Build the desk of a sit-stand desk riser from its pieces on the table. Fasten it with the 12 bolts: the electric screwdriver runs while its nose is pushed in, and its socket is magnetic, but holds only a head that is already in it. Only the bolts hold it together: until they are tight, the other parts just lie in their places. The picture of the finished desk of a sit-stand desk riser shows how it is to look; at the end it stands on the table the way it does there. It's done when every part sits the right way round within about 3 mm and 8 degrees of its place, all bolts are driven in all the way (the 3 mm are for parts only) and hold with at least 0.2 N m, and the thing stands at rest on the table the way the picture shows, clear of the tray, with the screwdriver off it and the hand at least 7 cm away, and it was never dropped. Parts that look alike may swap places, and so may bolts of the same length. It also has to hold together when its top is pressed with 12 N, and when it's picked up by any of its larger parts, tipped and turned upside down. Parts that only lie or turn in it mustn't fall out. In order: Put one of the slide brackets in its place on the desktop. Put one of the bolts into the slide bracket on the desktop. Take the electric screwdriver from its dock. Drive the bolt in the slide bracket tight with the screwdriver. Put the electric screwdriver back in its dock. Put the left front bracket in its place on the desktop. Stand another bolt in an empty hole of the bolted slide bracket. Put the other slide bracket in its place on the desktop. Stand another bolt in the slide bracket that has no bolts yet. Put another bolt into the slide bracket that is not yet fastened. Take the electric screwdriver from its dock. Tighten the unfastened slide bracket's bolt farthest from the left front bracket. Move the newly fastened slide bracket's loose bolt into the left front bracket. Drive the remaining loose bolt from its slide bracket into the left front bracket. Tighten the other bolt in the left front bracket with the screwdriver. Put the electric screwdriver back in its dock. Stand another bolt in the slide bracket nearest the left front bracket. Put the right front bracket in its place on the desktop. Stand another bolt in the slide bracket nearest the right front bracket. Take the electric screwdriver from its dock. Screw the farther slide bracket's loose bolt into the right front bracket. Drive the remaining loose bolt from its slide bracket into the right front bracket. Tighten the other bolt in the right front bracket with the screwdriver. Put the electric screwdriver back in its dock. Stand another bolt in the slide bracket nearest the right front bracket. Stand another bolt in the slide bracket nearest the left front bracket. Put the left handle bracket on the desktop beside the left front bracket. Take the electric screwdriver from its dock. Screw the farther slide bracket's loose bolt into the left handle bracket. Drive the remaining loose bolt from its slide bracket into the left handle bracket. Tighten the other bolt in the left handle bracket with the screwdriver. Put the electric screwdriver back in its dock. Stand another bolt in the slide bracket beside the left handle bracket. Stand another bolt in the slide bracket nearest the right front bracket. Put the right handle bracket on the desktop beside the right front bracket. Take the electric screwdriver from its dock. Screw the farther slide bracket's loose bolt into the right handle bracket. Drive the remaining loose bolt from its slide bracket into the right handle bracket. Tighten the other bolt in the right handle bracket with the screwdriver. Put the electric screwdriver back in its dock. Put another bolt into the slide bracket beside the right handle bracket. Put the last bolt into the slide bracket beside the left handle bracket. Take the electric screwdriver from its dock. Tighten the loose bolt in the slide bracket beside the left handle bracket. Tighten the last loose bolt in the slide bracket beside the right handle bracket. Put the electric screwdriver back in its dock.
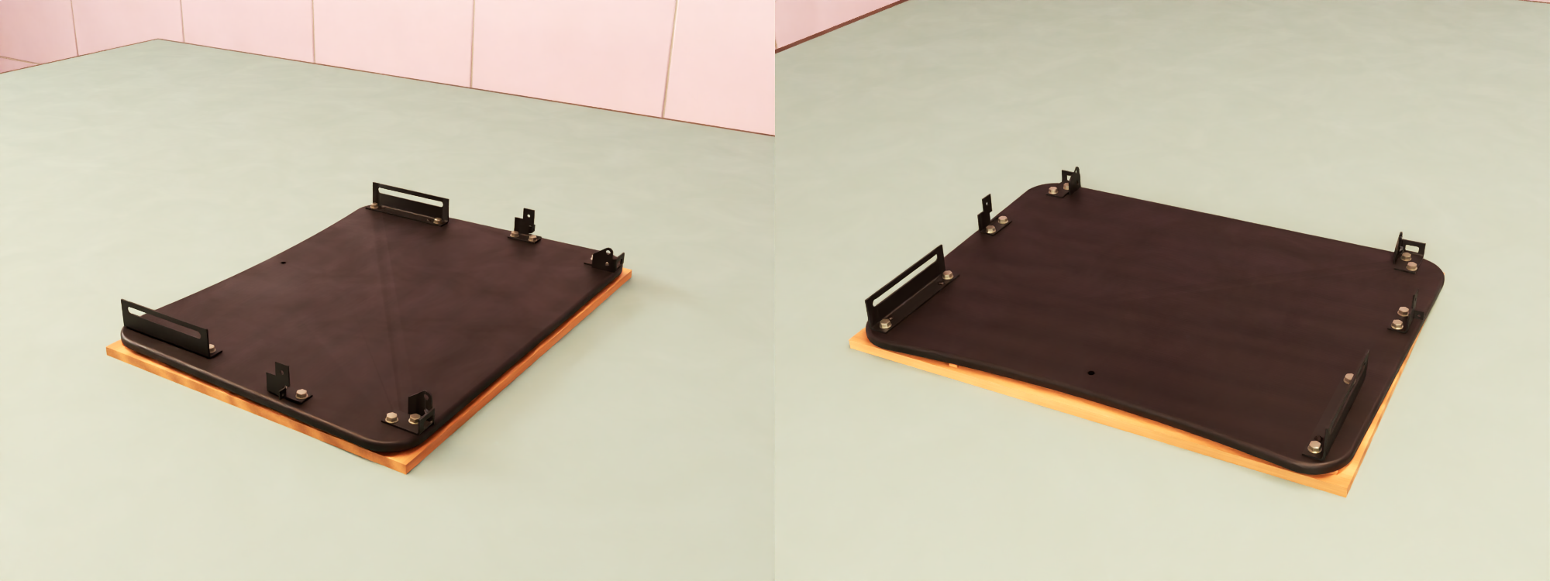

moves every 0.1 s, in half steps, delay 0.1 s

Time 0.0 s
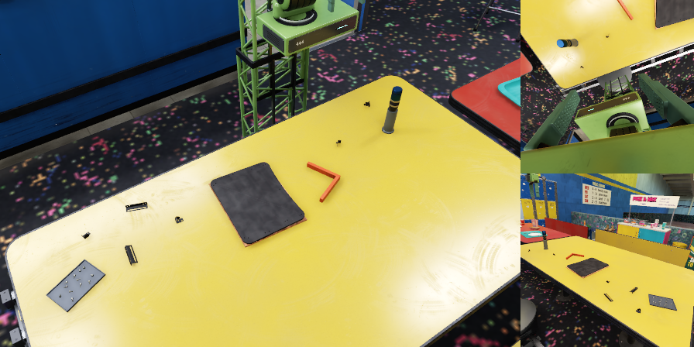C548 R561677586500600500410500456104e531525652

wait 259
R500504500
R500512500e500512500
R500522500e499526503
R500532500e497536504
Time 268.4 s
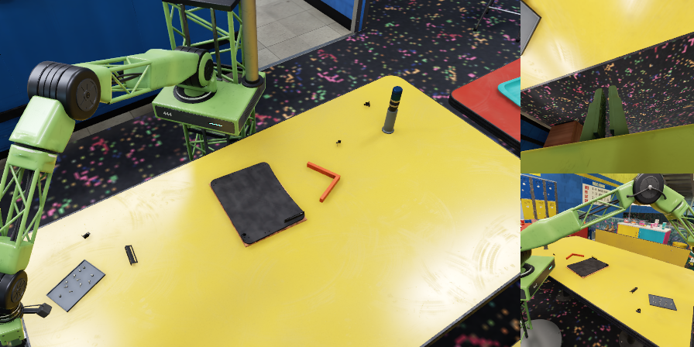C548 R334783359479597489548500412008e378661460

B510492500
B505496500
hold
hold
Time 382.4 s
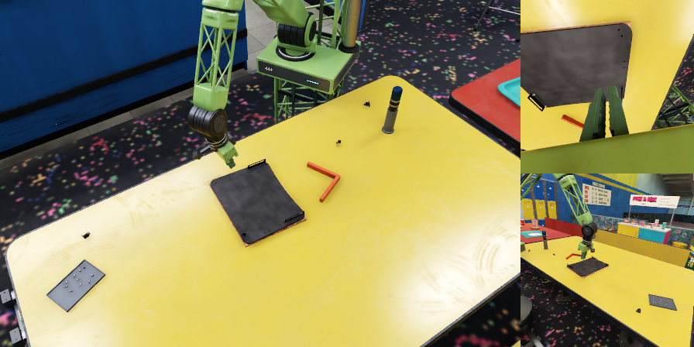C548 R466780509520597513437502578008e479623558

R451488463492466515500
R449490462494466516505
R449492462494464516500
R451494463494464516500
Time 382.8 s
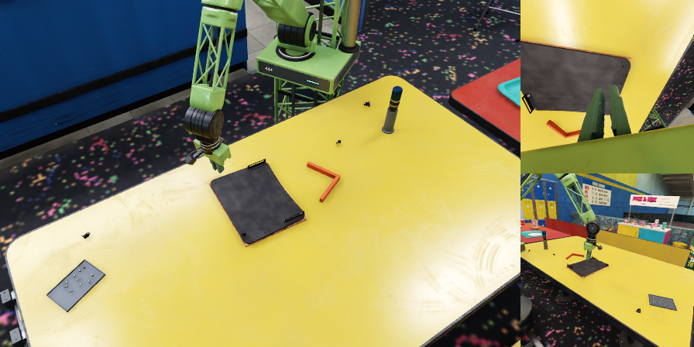C548 R455777501506599511419498559013e480623558

R450494464496466515500
R450494464496466515500
R449494462497464517500
R450494464499464516503
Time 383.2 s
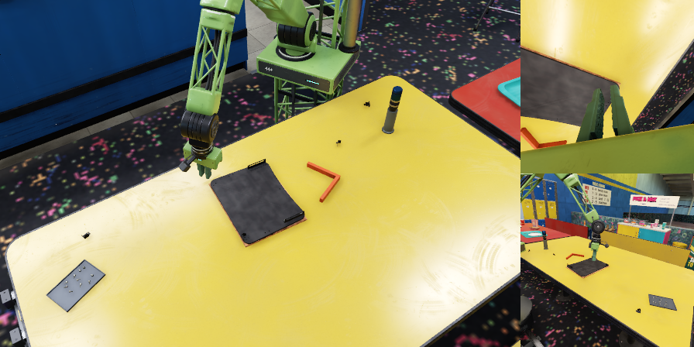C548 R444776493493599508407490536013e479625556

R450494464499466516500
R450494464500466518500
R449494462501466517500
R451500462503466516503
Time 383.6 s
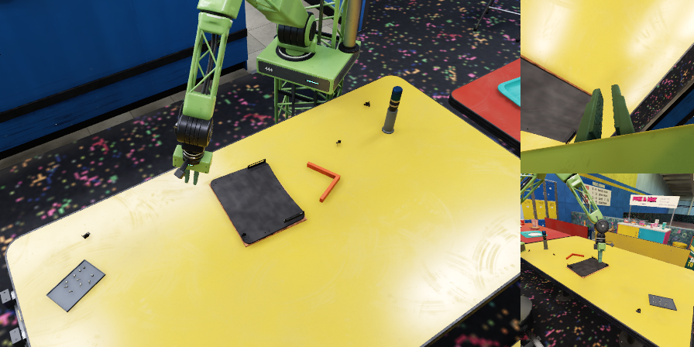C548 R433774485479598504403479511016e478628554

R448500461501466517500
R452500461502464519500
R450500460504466518500
R450504460506466517500
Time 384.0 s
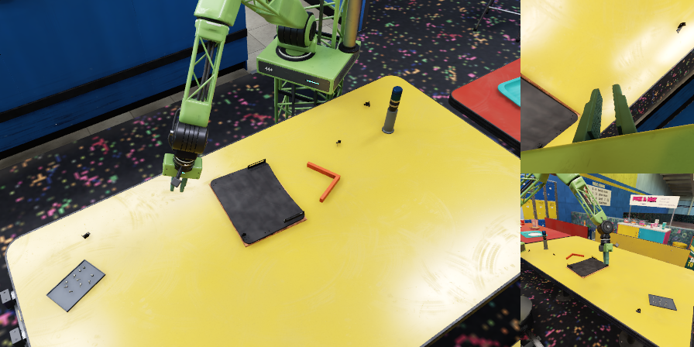C548 R422774477467594499407467485019e476632551

R447502459506466517500
R445502460506466517504
R445506460507466519500
R447508459507466519500
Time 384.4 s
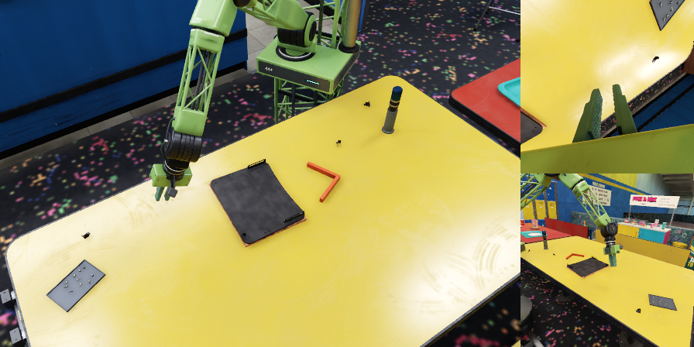C548 R411775468457590494418458460022e473638547

R450506460509468518500
R446508461509468518500
R447510459509468518500
R447512459509468520503
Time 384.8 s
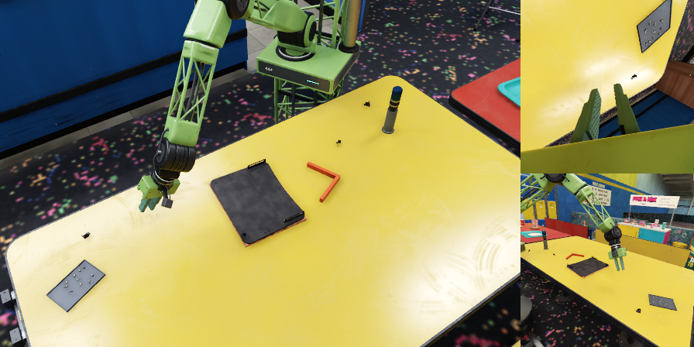C548 R399776459448584488437452439023e469645543

R449514458511468519500
R448512461511468519500
R449514462511468519500
R451516462511468519500
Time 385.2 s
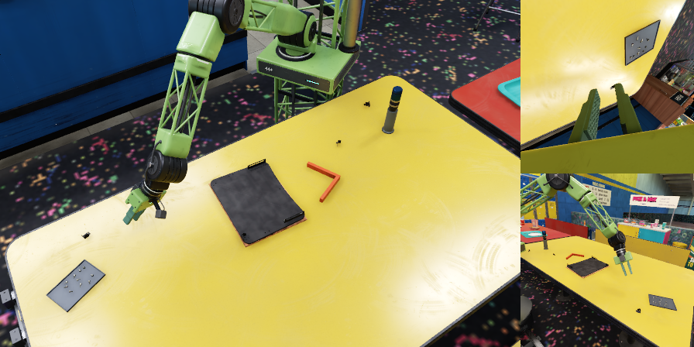C548 R387779451440578482460451422026e464653539

R447520459512470521500
R447520459512470521500
R447520459512470521500
R449516458512470521500
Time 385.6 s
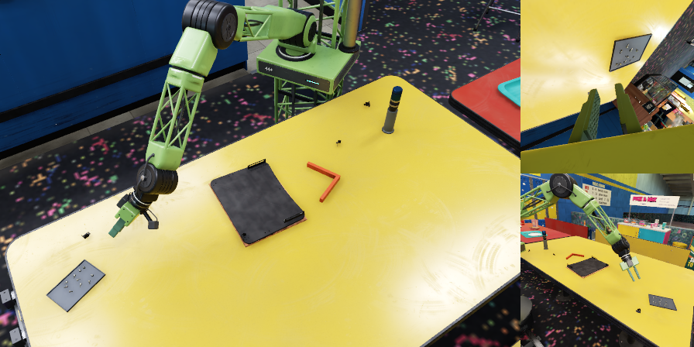C548 R376783442435571475486456411026e458663536

R448522456512470521500
R448526456513472523500
R447526459513472523500
R451524462513472523500
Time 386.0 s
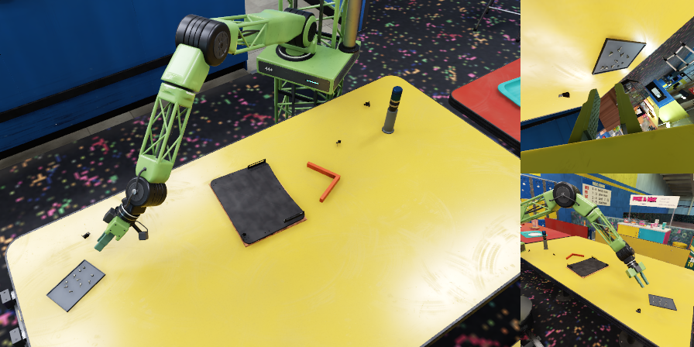C548 R365787433431564467513465407026e452675533

R449524462514472524500
R449528458514474524500
R448530461514474524500
R450528464512474525500
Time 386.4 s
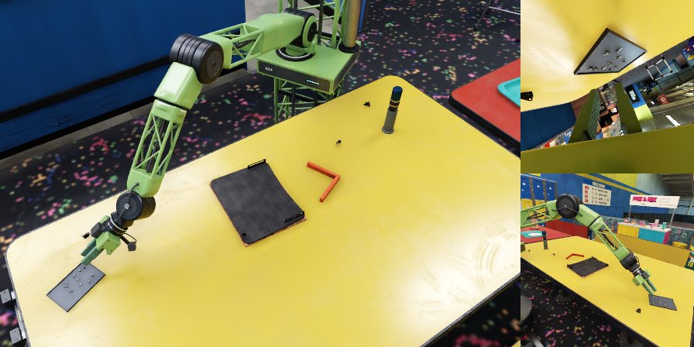C548 R354793424428556459536480409026e446689530

R455528466511478523500
R461528470509482520500
R471520476507486514500
R479514484505490511500
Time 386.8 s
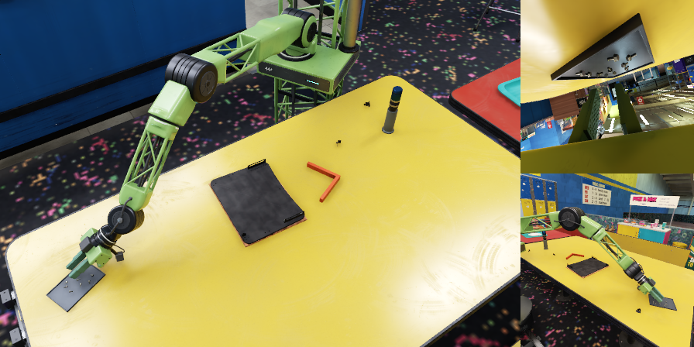C548 R344799417427548452553496415026e441703528

R489506492
hold
hold
R500502500
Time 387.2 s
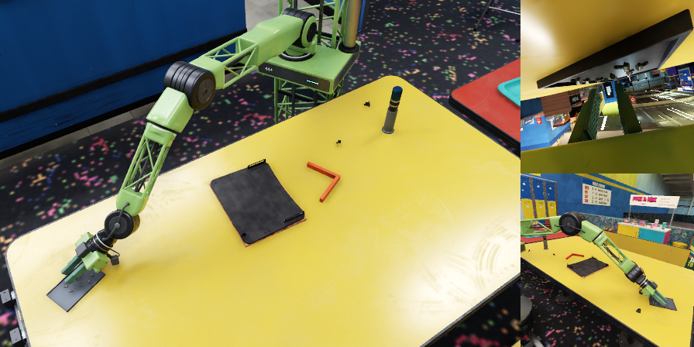C548 R341801415426546450556501417026e439708528

hold
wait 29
R500500500500500500486
R499502498500502500500
R496506497500504500500
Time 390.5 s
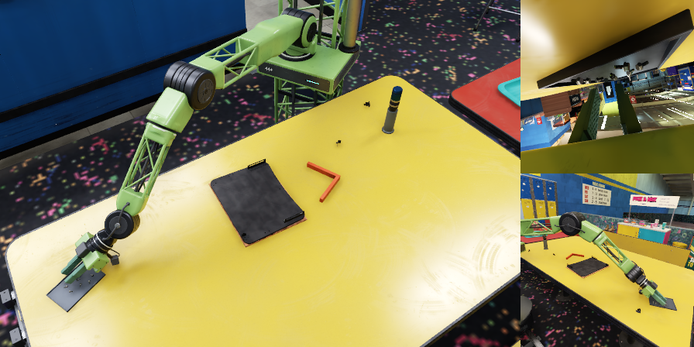C548 R341801415426546450556501417026e439708528

R496510495
R496510495500502500500
R496508495
R497506495
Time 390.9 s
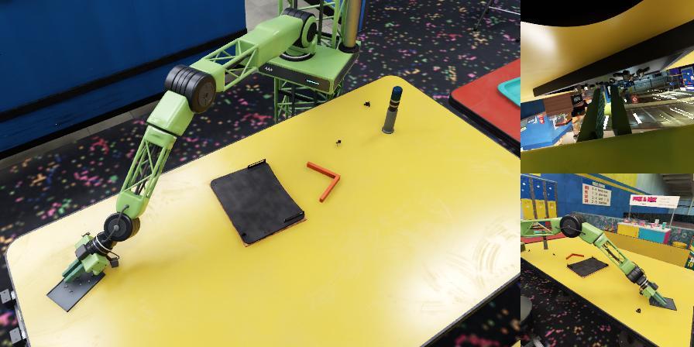C548 R340802414425546452554501416012e439711527

R496506497
R497506499
R497504499
R497502499
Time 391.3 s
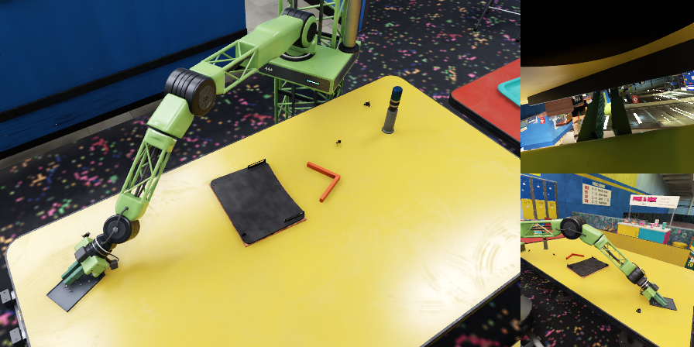C548 R340804413425546452554501416012e439714527

R497504499
R499504498
R499506498
R500500500
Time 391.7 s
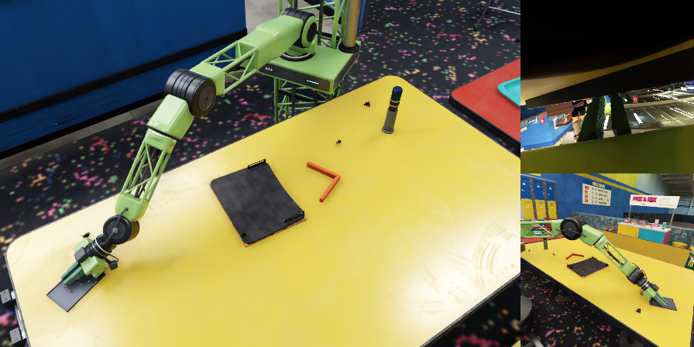C548 R340804413425546452554501416012e439714527

hold
hold
hold
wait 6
R498500501500500500494
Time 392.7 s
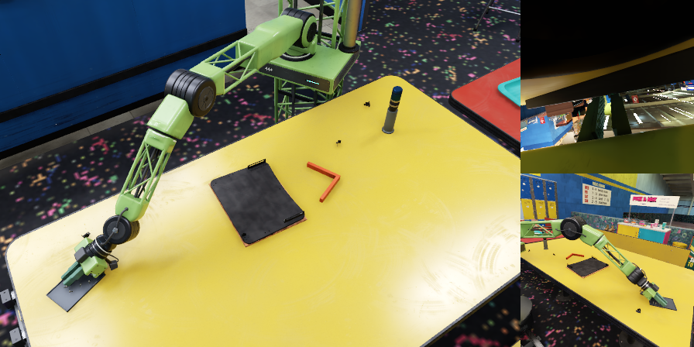C548 R340804413425546452554501416012e439714527

R498500501500500500488
hold
hold
hold
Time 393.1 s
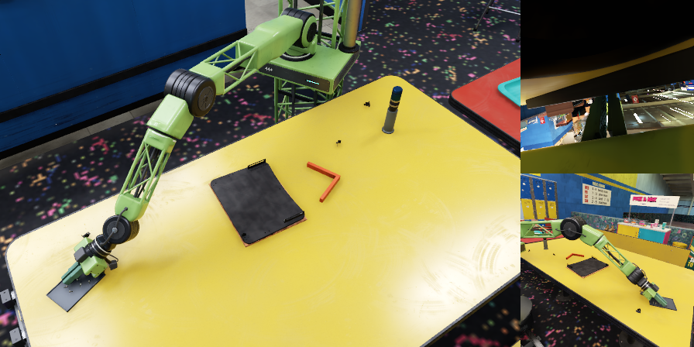C548 R339804413425546452554501416005e439714527

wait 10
R503496501
R506484504497502499500
R511472508496506495500
R519466517491510486500
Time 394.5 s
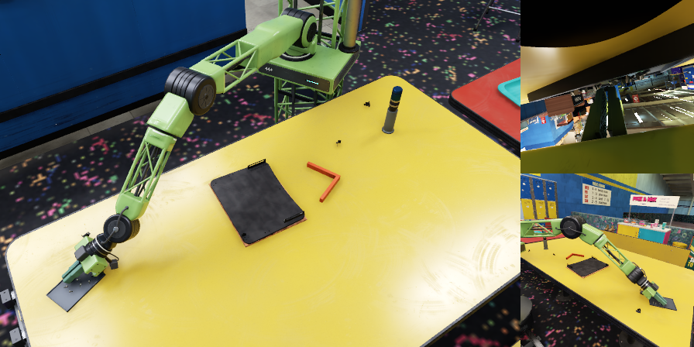C548 R340802414425546452553499415005e439713527

R527466525485514478500
R534470528482518476500
R538476528481520474500
R539476530482522476500
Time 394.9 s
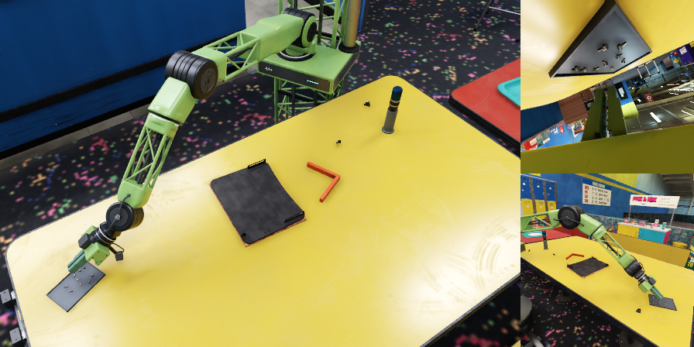C548 R346795419427551455542481411005e442700529

R538476533482522476500
R539478530482522476500
R537478531480524476500
R539480530480524476500
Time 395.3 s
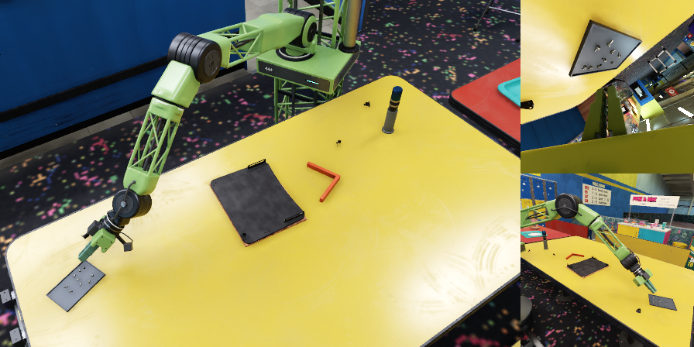C548 R354790426430558458522462410005e446686531

R537480531482524476500
R536482534483524477500
R536484534481524478500
R537486531481524478500
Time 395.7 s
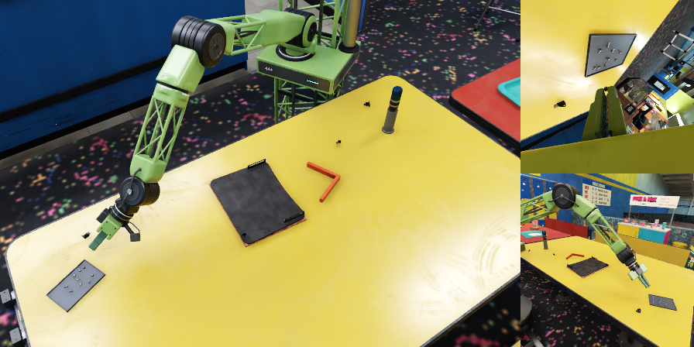C548 R363786433433563461499447415005e450675534

R538486528483526477500
R538484528483526479500
R537486531482526480500
R537486531482526480500
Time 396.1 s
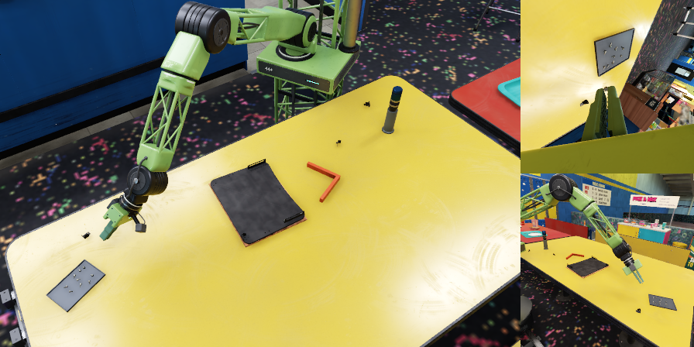C548 R371783439436568464474437426005e454665537

R539488530482526480500
R539486530483528479500
R540486532483528479500
R537488531482528482500
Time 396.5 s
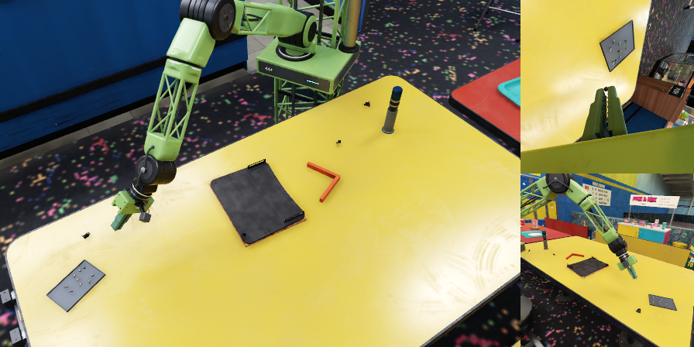C548 R379780446439572467451434443005e458657540

R537488531482528482500
R537490531484528481500
R537490531484528481500
R538492528485530483500
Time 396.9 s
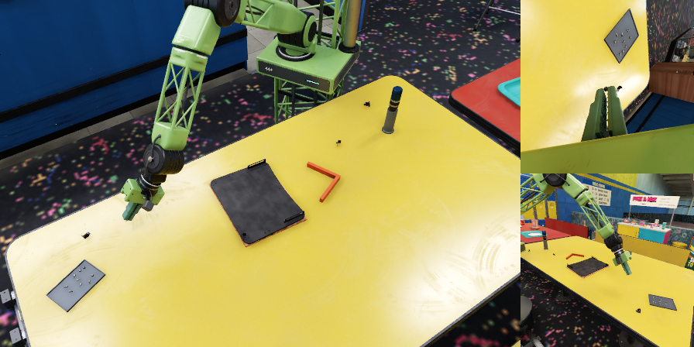C548 R387777452443576470433435465005e462649543

R538492528485530483500
R538492528485530483500
R537496531485530483500
R538496528485530483500
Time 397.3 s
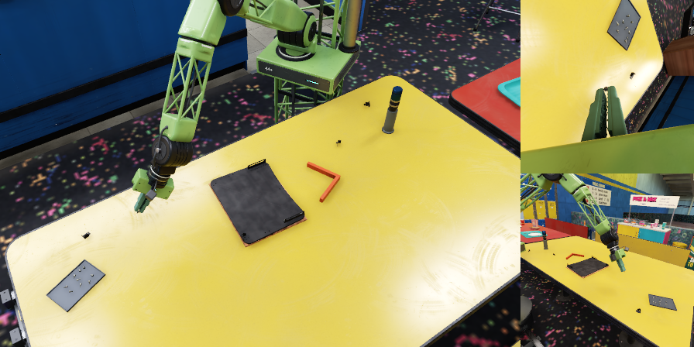C548 R396776459446580473419442489005e466643546

R539496530485530483500
R537496531485532483500
R537496531488532484500
R537496531488532484500
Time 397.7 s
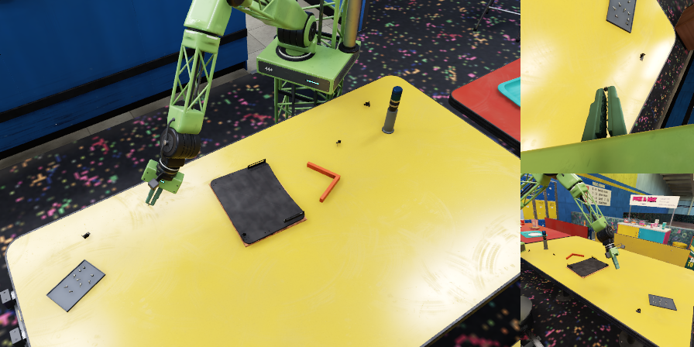C548 R404775465450583476413452515005e469637549

R539498530488532484500
R539498530486532485500
R541498529487532486500
R539500530489532485500
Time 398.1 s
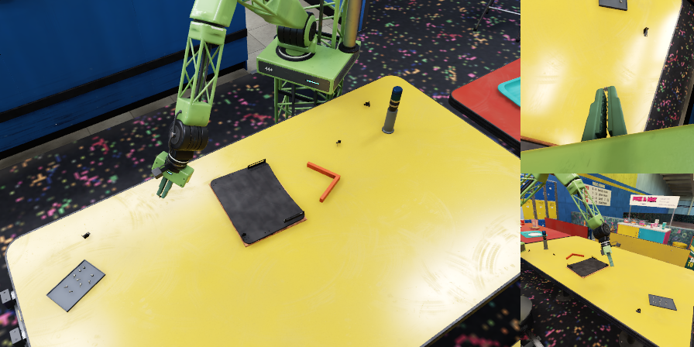C548 R413774472454586478415465541005e473632552

R538502528490532485500
R537502531490534485500
R537504531489534485500
R537504531489534487500
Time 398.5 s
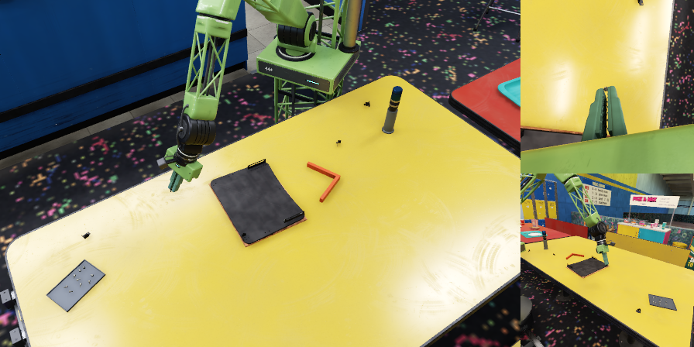C548 R421774478459589482426478563005e476628554

R539504530491534486500
R539504530491534486500
R537504531491534486500
R537506531492534488500
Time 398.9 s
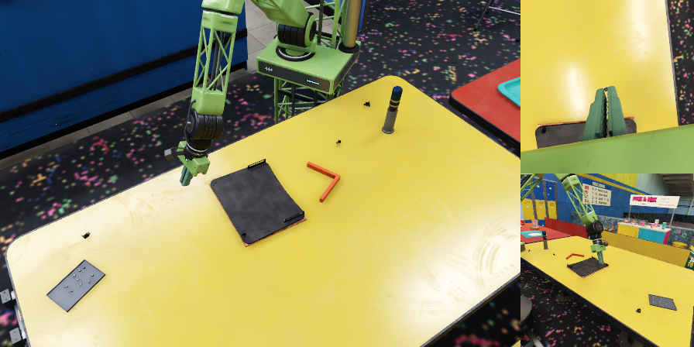C548 R430775484463592485443490582005e479624556

R537506531492536488500
R536508534494536487500
R536508534494536487500
R539510530495536489500
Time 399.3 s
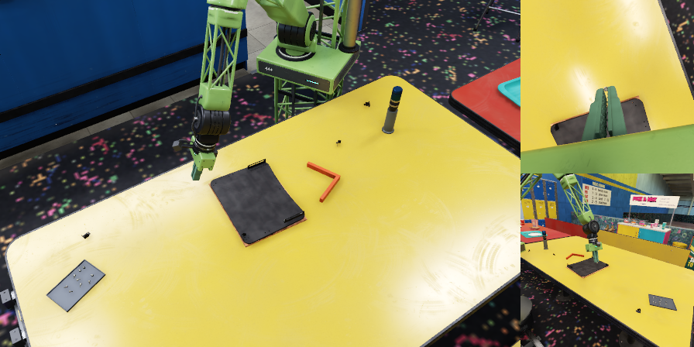C548 R438777491468594489466499594005e482622558

R539510530495536489500
R538512528495536489500
R537512531495536489500
R539512530496536491500
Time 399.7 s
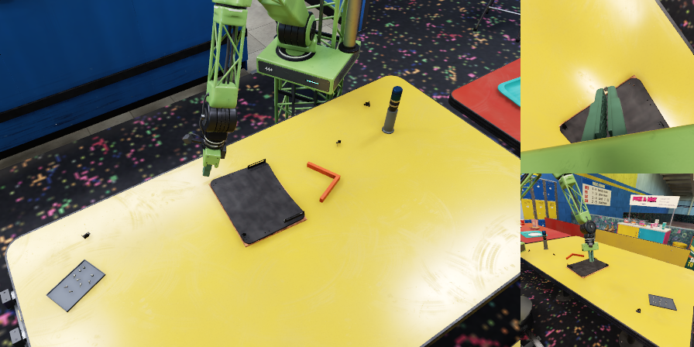C548 R446779498472596493493505600005e485620559

R542514531496536491500
R542514531497536490500
R540514532498536492500
R540516532498536492500
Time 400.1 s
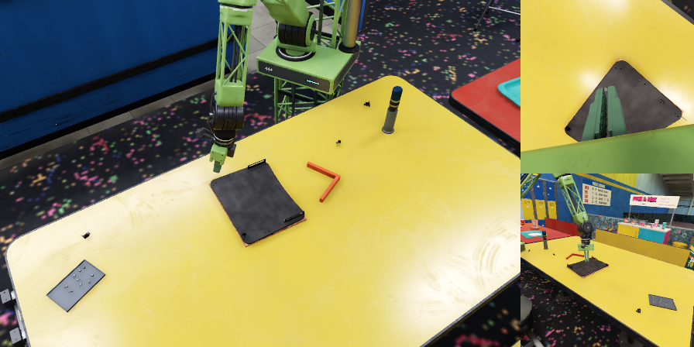C548 R455781504477597497521508597005e487619559

R539516530498538492500
R537516531499538494500
R539516530501536493500
R540520532501536493500
